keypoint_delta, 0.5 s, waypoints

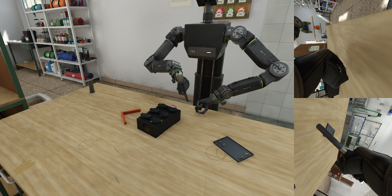R 153 367 830, -43 49 -76, 88 2 -48, 0, tips 30 53 86, 17 30 59, 4 26 63, -7 22 59, -18 23 58. L 295 557 939, -50 73 -48, 69 0 -72, 0, tips 15 -34 89, 16 -45 91, 5 -37 56, -8 -35 51, -18 -34 45. Base. Camera 577, -2 42 91, 100 5 0

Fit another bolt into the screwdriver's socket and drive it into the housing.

R527541505531527502533525506t499502499i499508488m500512483r498515485l499512478 L487535529505454452500454446t500500499i500502500m500500499r500500500l501500499 B500500500
